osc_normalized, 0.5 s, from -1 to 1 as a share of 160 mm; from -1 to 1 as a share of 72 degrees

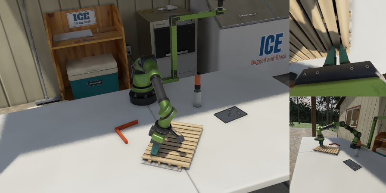R 537 -96 806, -19 -24 -95, 79 -61 0, 15. Camera 1477 -346 1622, -85 20 -49, 27 96 -8

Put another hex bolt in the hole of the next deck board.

[-0.086, 0.245, 0.139, 0.040, -0.023, 0.159, 0.38]
